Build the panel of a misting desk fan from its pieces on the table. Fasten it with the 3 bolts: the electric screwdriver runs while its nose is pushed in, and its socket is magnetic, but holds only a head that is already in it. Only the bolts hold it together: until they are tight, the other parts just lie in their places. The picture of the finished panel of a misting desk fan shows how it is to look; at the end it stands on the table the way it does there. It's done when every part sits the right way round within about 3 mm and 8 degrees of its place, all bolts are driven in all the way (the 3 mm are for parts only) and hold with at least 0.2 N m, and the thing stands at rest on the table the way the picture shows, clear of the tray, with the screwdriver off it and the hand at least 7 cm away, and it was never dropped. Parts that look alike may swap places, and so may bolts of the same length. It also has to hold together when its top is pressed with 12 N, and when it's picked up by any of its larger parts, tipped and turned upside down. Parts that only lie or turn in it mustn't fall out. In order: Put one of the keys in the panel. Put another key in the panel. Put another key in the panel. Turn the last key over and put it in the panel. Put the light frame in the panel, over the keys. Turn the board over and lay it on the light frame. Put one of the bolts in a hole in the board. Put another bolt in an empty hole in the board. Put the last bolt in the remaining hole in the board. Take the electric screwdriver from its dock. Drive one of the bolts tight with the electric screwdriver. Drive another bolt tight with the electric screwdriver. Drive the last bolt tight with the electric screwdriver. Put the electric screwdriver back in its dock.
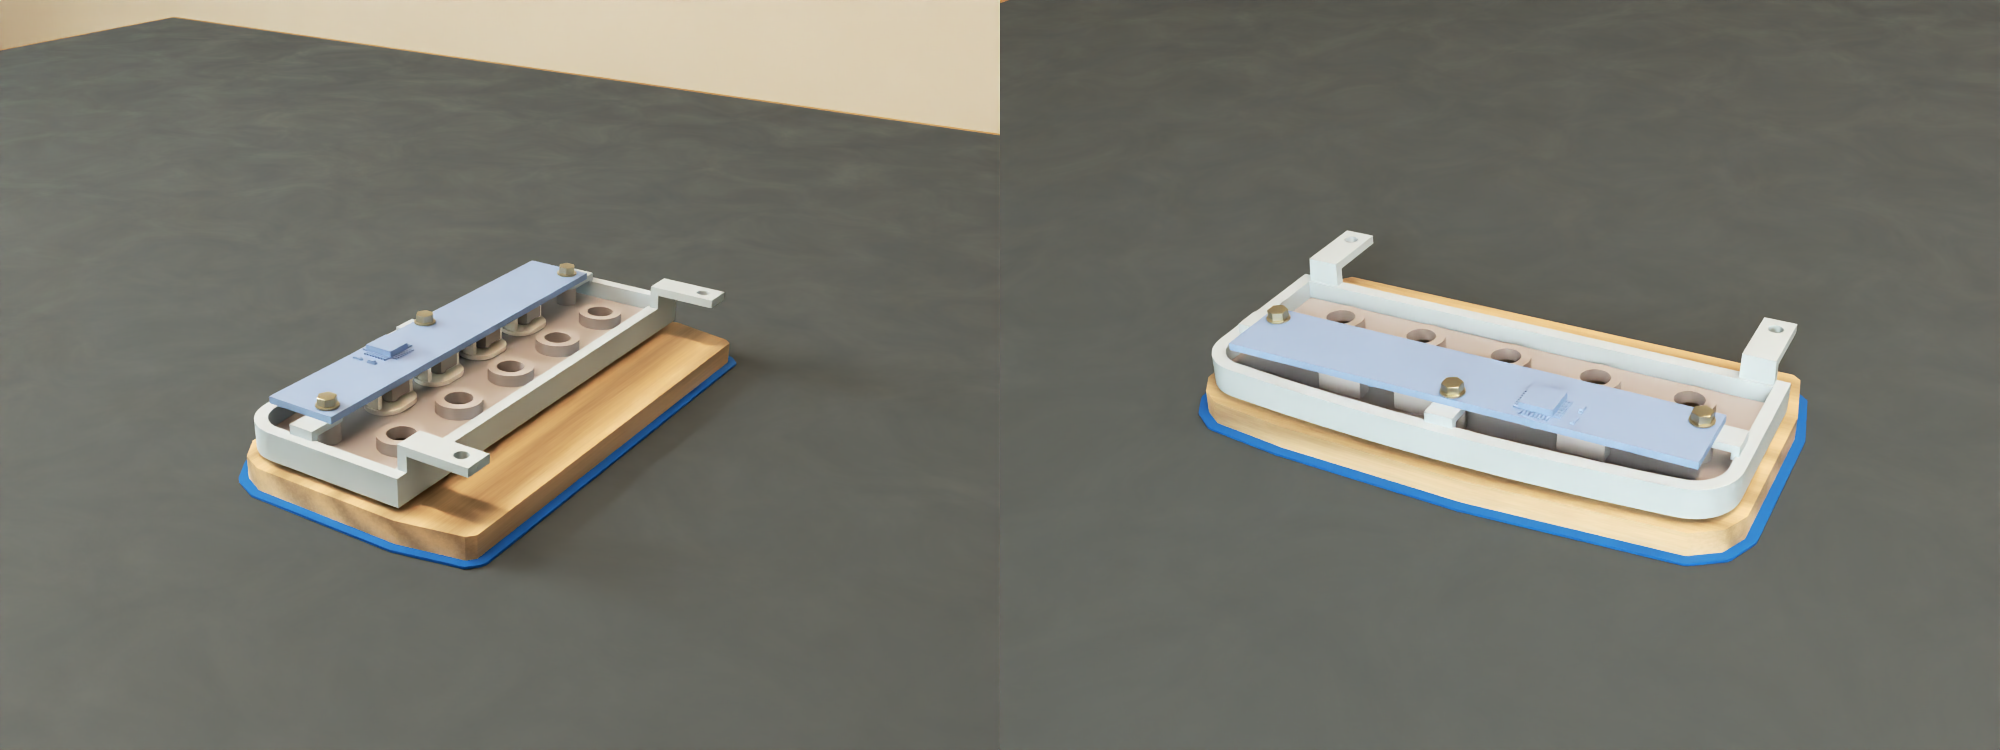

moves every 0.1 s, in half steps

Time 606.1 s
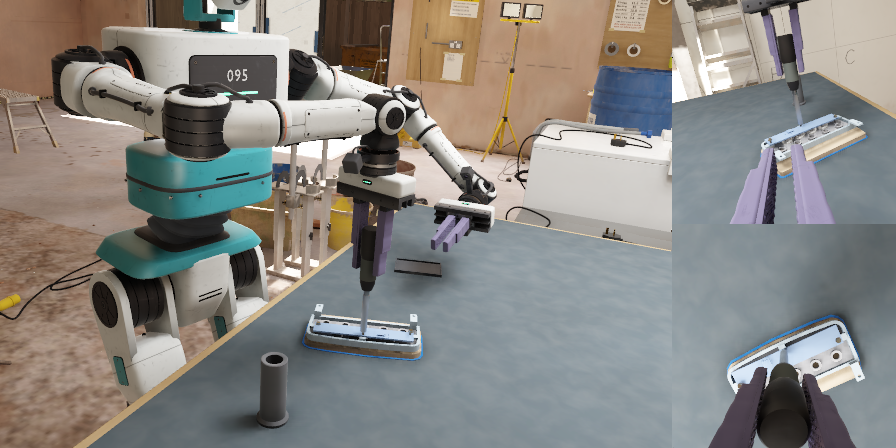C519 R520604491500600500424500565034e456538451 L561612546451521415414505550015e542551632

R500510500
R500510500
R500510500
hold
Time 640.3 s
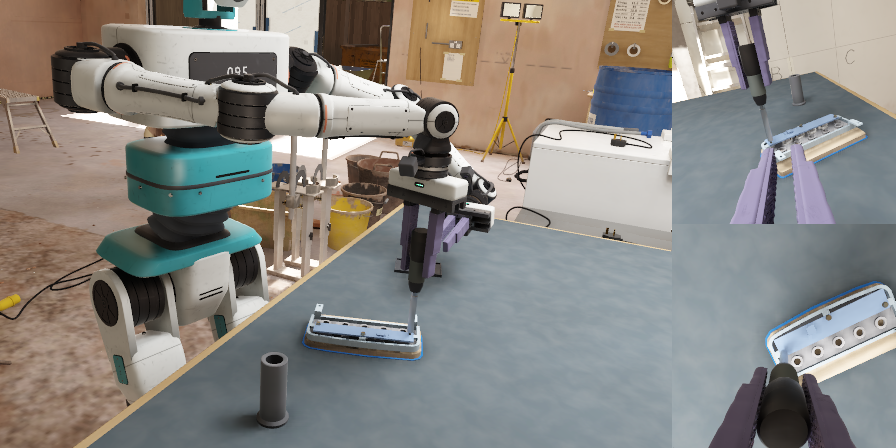C519 R542605493500600500424500565034e469536473 L561611546451521415414505550015e542551631

R500512500
hold
hold
hold
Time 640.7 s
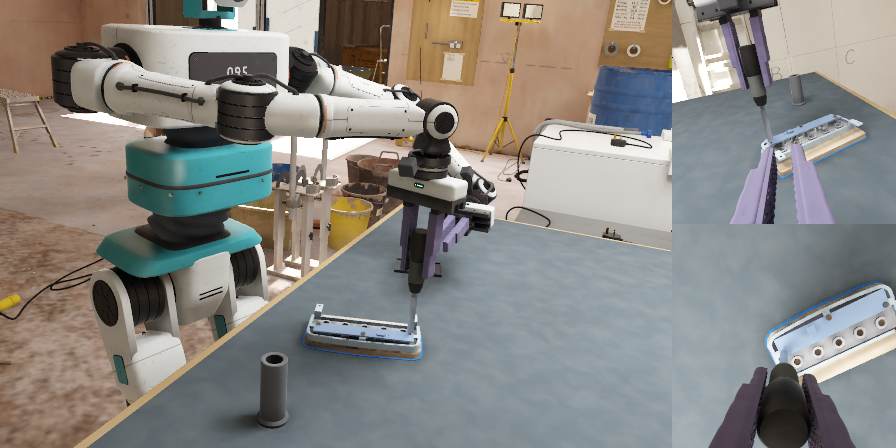C519 R542605493500600500424500565034e469536472 L561611546451521415414505550015e542551631

hold
R500510500
R500512500
hold
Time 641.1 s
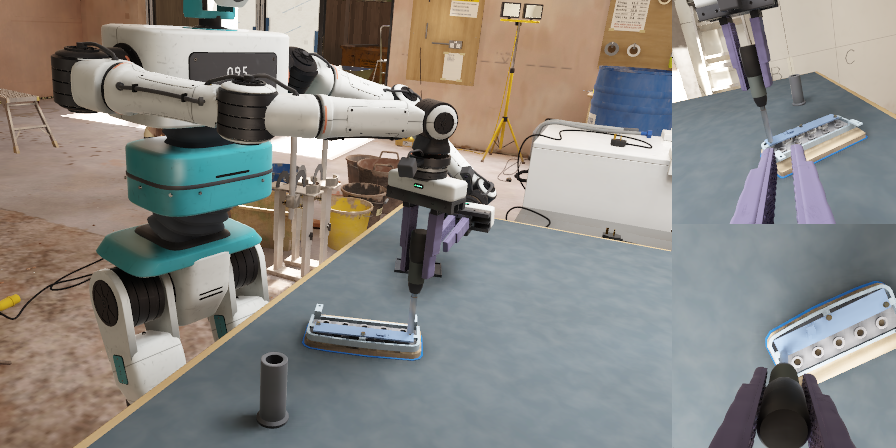C519 R542605493500600500424500565034e469536472 L560611546451521415414505550015e542551631

hold
hold
hold
hold
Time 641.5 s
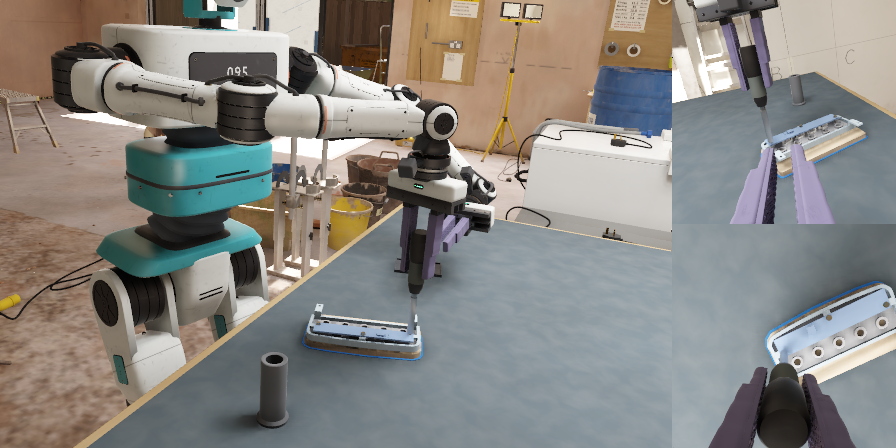C519 R542606493500600500424500565034e469536472 L561611546451521415414505550015e542551631

hold
hold
hold
hold
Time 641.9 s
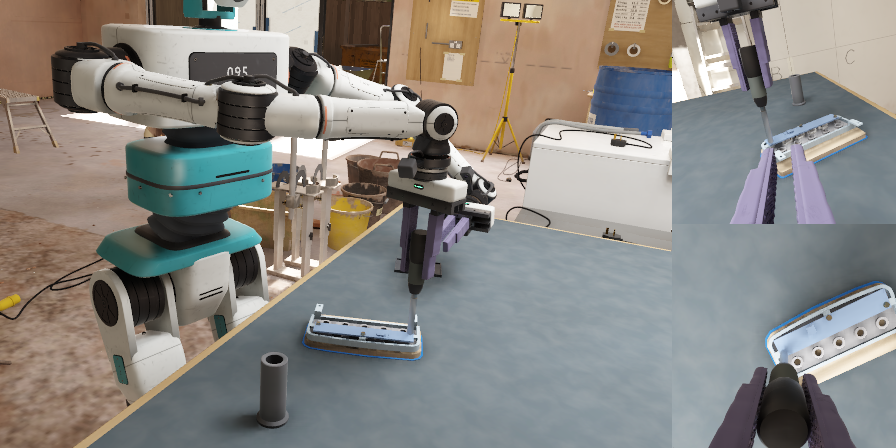C519 R542606493500600500424500565034e469536472 L561611546451521415414505550015e542551631

R500510500
hold
hold
R500510500
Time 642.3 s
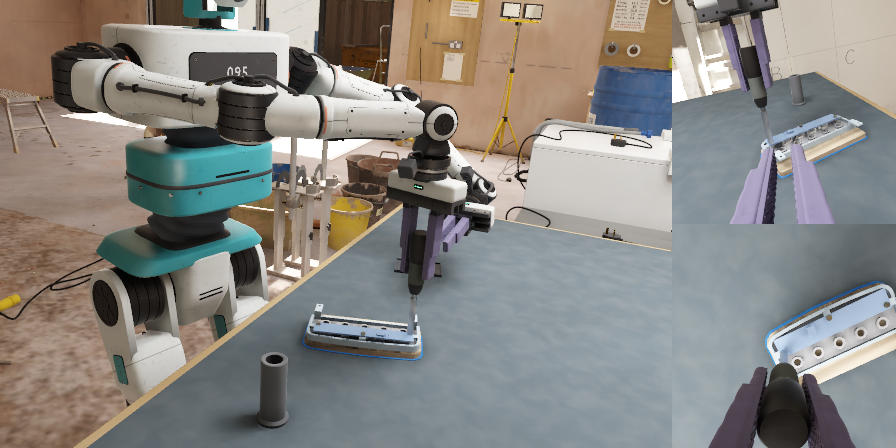C519 R542606493500600500424500565034e469536473 L561611546451521415414505550015e542551631

hold
R500510500
R500510500
R500510500500502500500
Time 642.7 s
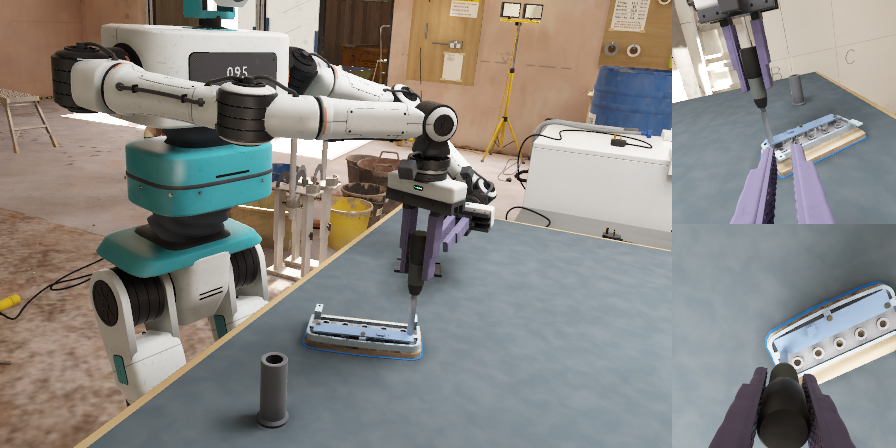C519 R542606493500600500424500565034e469536472 L561611546451521415414505550015e542551631

hold
R500512500
hold
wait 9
Re502488501
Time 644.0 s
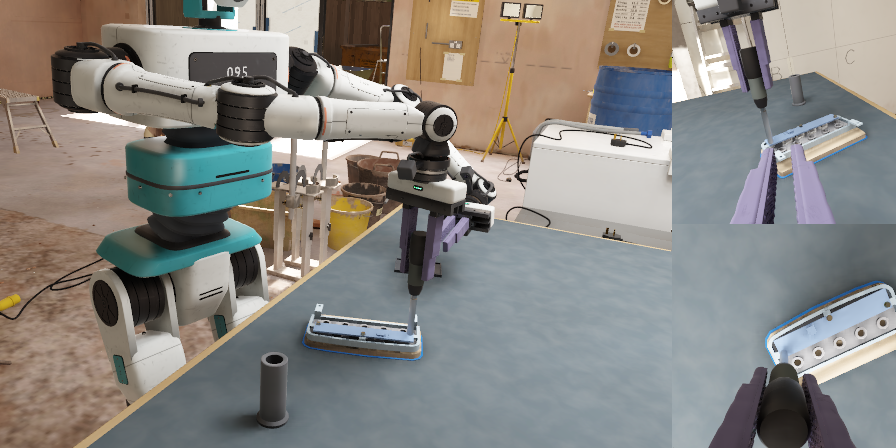C519 R542606493500600500424500565034e469537472 L560611546451521415414505550015e542551631

hold
R502510501
hold
hold
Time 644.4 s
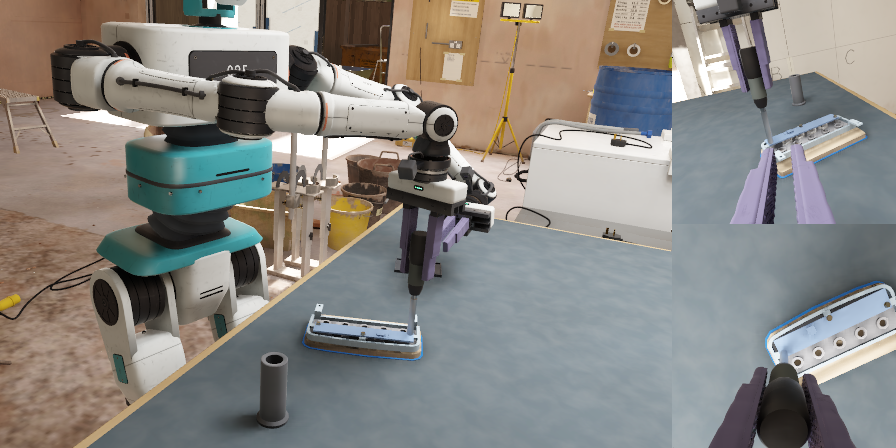C519 R542606493500600500424500565034e470534473 L560611546451521415414505550015e542551631

hold
hold
hold
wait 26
R500500500
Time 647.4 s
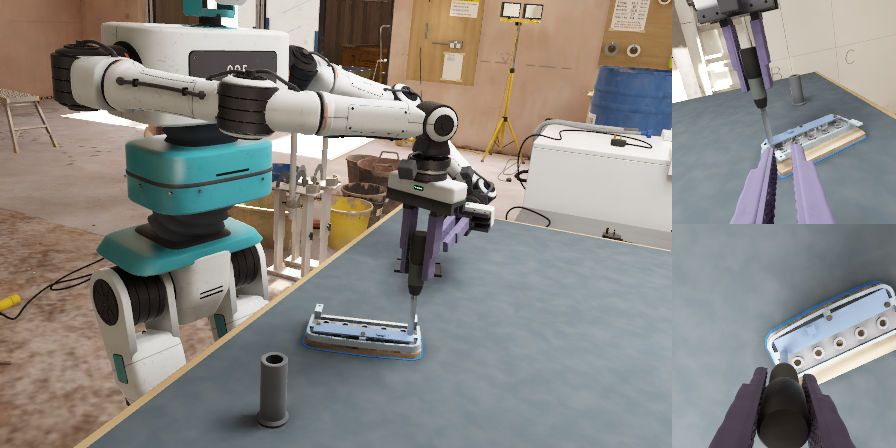C519 R542606493500600500424500565034e470534473 L561611546451521415414505550015e542551631

R500490500
R501480498
R501466498
R494442491
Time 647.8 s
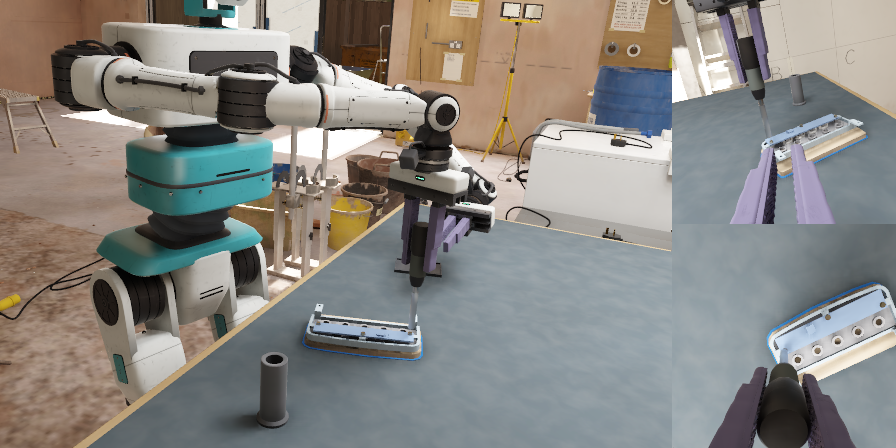C519 R542601493500600500424500565034e469532472 L561611546451521415414505550015e542551631

R478432482
R457442459
R435462441
R426474430
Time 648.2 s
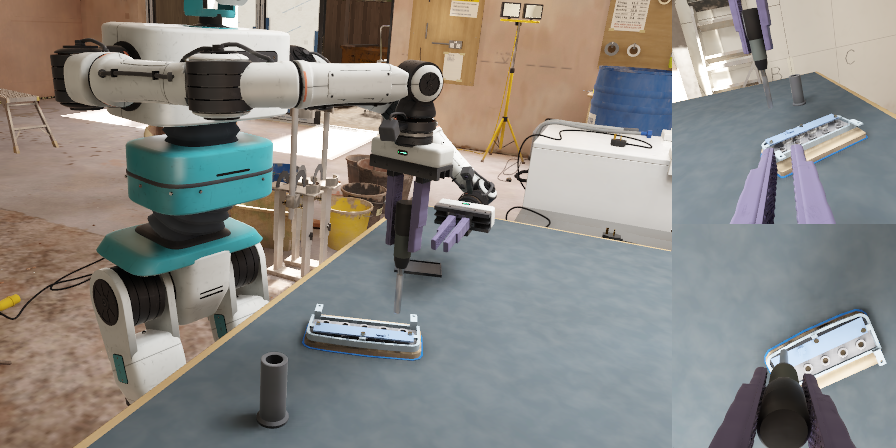C519 R531590483501600500424501565034e462526459 L561611546451521415414505550015e542551631

R423478431
R422482433
R423484431
R424484429
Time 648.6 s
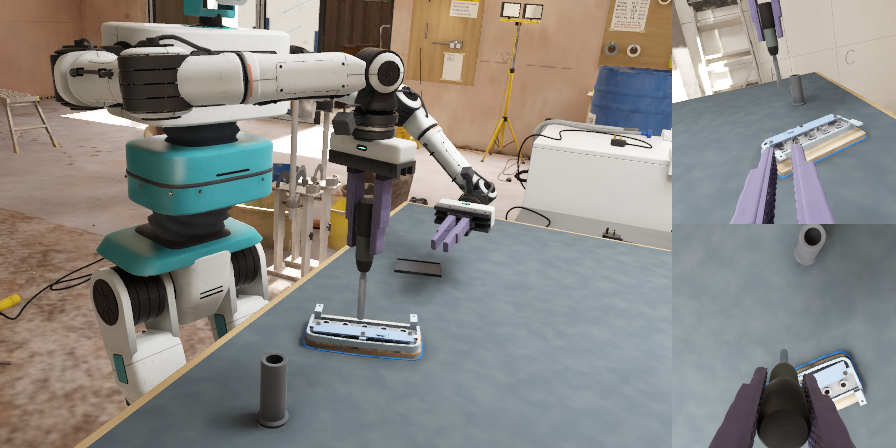C519 R514586468501600500424501565034e446524442 L561611546451521415414505550015e542551631

R425484427
R426484430
R428484434
R434486440
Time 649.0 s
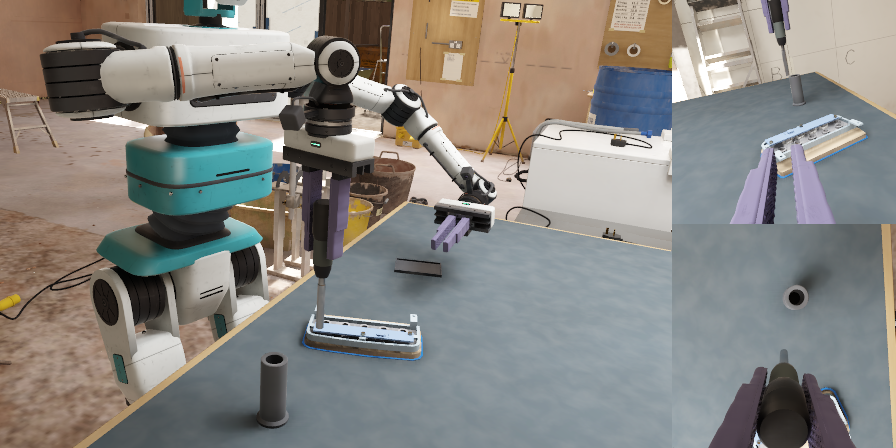C519 R498582452501600500424501565034e428523431 L561611546451521415414505550015e542551631

R438492445
R444496446
R449502449499500502500
R465524466
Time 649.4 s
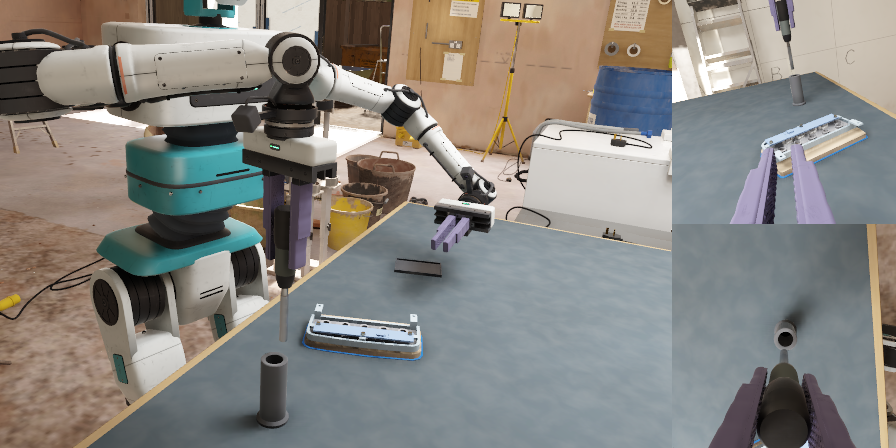C519 R486583441500600500424501565034e414524427 L561611546451521415414505550015e542551631

R482546484
R495554492
R500552496
R501550498e498514499
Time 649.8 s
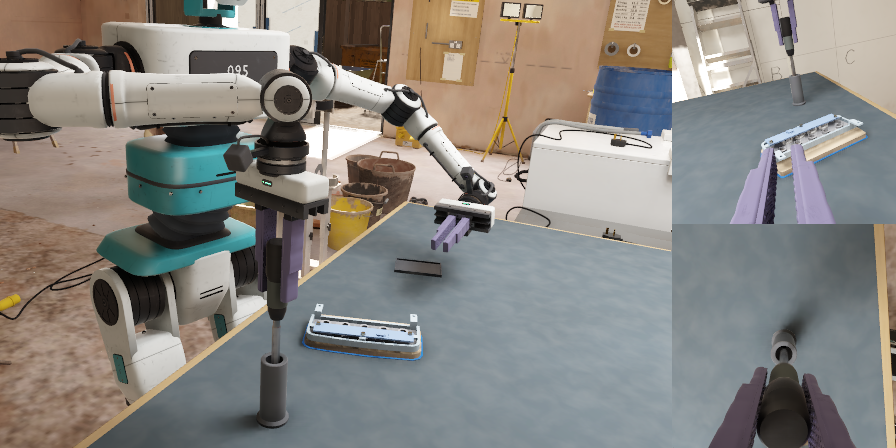C519 R485595440500600500424500565034e411529426 L561612546451521415414505550015e542551631

R498548499
R499546497
R498548499
R502542501
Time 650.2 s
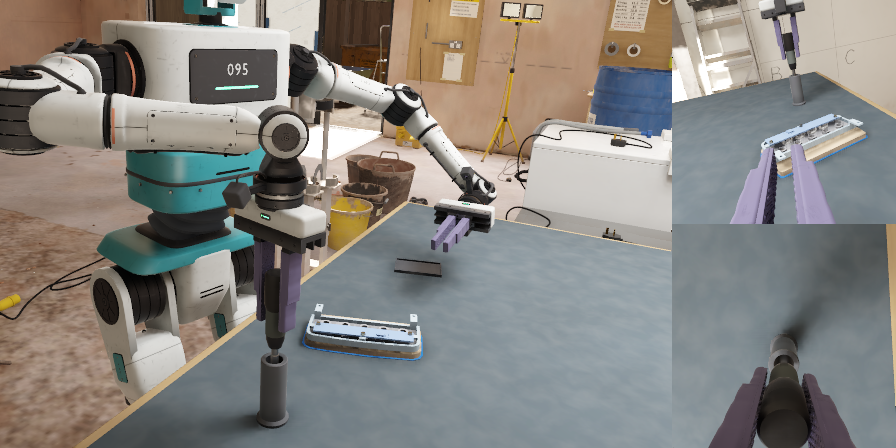C519 R485606439500600500424500565034e411533426 L561612546451521415414505550015e542550630

R501536503
R500528500
R500522500
R500510500
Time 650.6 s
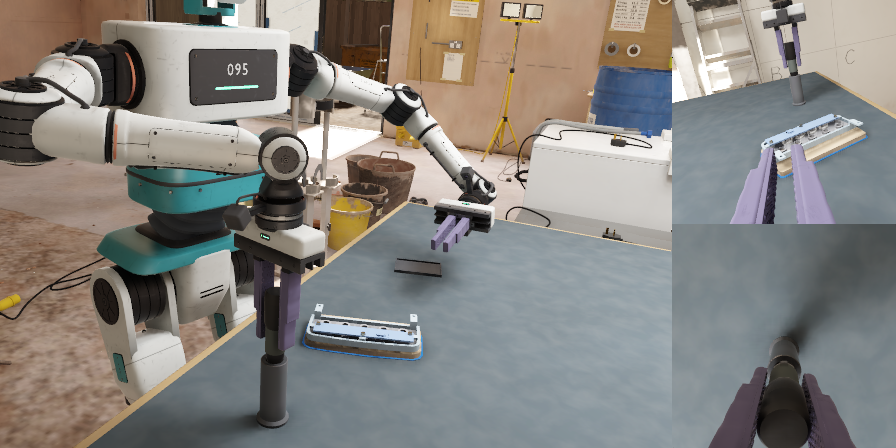C519 R485612439500600499424500565034e411536426 L561612546451521415414505550015e542550631

hold
hold
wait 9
R501498503503498499526
R501500503
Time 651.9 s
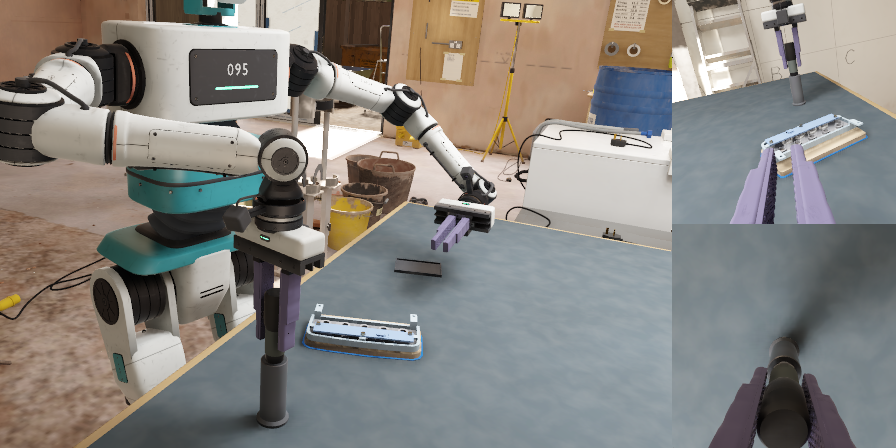C519 R485612439500600500424500565034e411536426 L561612546451521415414505550015e542550631

R501500503500500500500
hold
hold
hold
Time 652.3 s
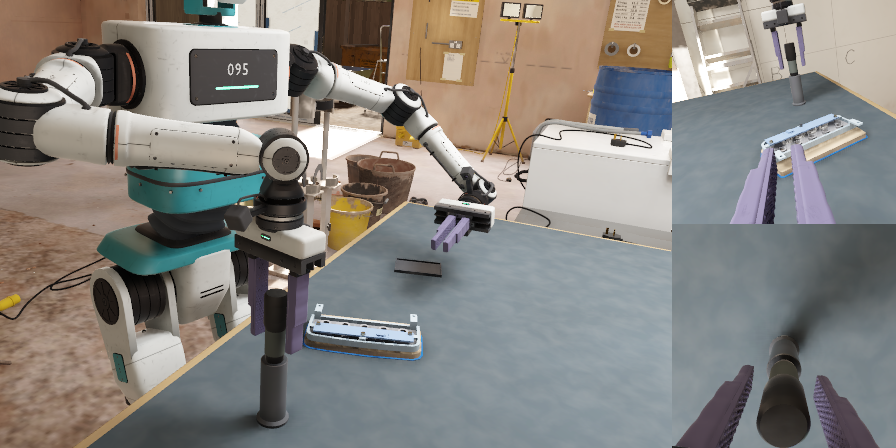C519 R485612439500600499424500565060e412536426 L561612546451521415414505550015e542550631

hold
R500488500
R500470500
R498444499
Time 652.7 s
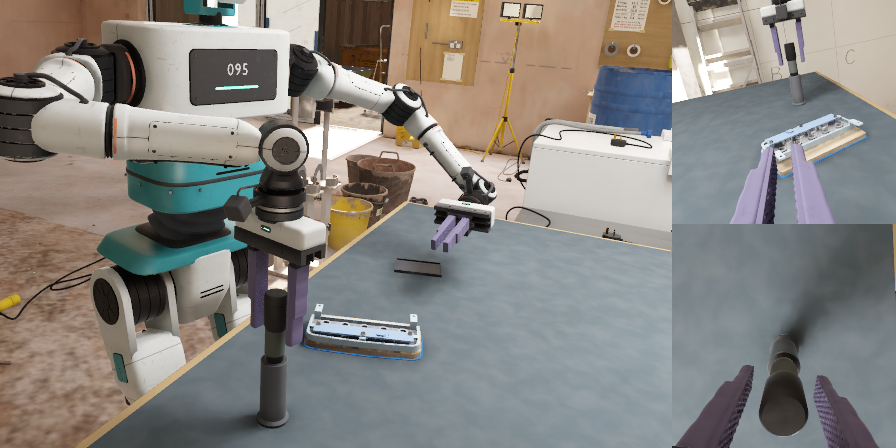C519 R485607439500600499424500565060e411535426 L561612546451521415414505550015e542550631

R498420499
R500414500
R502422501
R500440500
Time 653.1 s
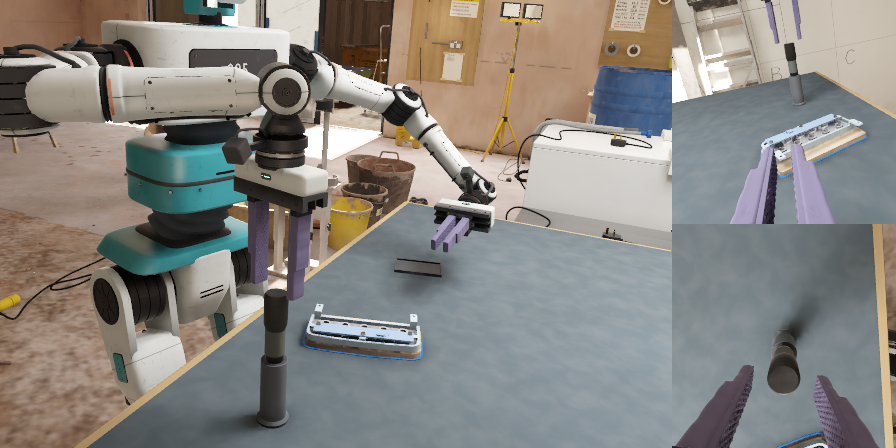C519 R485589439500600499424501565060e411528426 L561612546451521415414505550015e542550630

R500458500
R500476500
R500490500
hold
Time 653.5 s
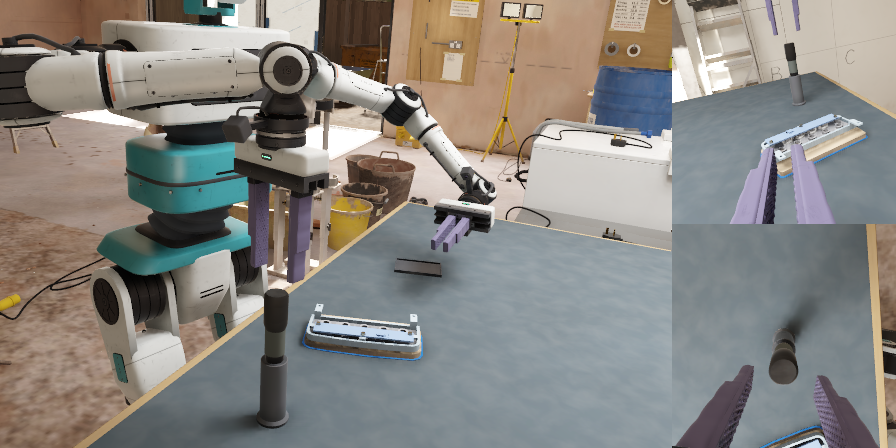C519 R485585439500600499424500565060e411526426 L561612546451521415414505550015e542550630

hold
hold
hold
hold
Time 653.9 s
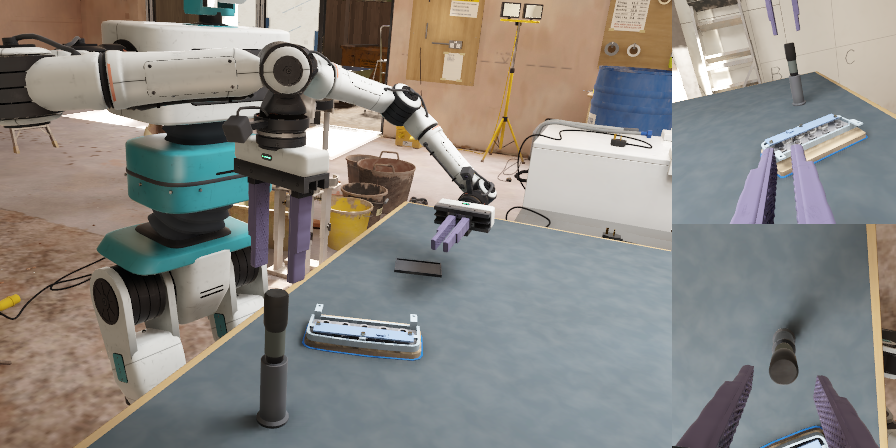C519 R485585439500600499424500565060e411526426 L561612546451521415414505550015e542550631

hold
hold
hold
hold
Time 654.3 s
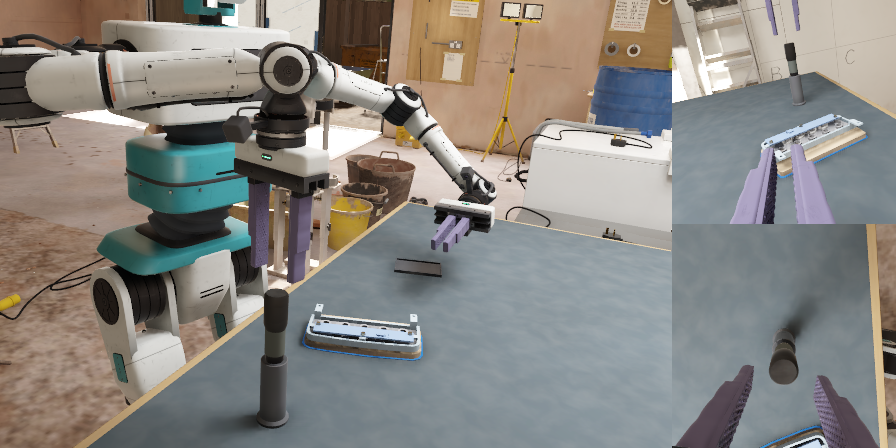C519 R485585439500600499424500565060e411526426 L561612546451521415414505550015e542550631

done
